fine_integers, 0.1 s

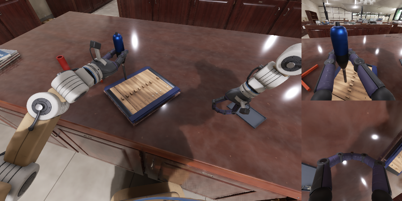R 407 -355 44, 11 34 -94, 38 86 35, 0, tips 0 -5 129, 0 6 129. L 574 19 266, 78 -62 -9, -61 -79 5, 25, tips 0 -5 151, 0 -47 156. Base. Head -8 50. Camera 104 -12 541, 63 -9 -77, -14 -99 0
40673,-35481,4447,6220,29873,5545,0,0,-548,12881,0,647,12943,57365,1923,26582,19279,-6090,17293,2536,0,-523,15132,0,-4719,15629,0,0,0,-1385,8737

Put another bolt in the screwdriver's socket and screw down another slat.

41286,-32406,4529,10304,28363,7358,0,0,-436,12863,0,178,12627,57390,1937,26580,19280,-6108,17312,1043,100,-6123,10032,-100,2881,13729,0,1,0,-1382,8737
